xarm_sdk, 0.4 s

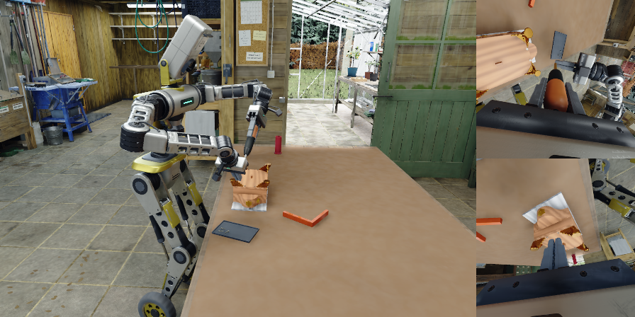R 423 -178 156, 3 63 -78, -100 5 0, 1. L 432 -48 288, -4 -67 -75, -9 -74 67, 34. Base. Camera 850 -1301 646, -34 88 -32, 93 36 0
right.set_servo_cartesian([423.1, -178.1, 156.2, 179.6, 38.9, -93.1])
right.set_gripper_position(12)
left.set_servo_cartesian([431.9, -47.5, 287.6, 138.2, -2.0, -5.3])
left.set_gripper_position(260)
base.move(0.0, 0.0, 0.0)

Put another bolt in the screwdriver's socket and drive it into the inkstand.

right.set_servo_cartesian([423.5, -175.8, 158.3, 179.9, 39.7, -92.7])
right.set_gripper_position(0)
left.set_servo_cartesian([431.3, -50.0, 285.6, 137.9, -2.2, -5.2])
left.set_gripper_position(183)
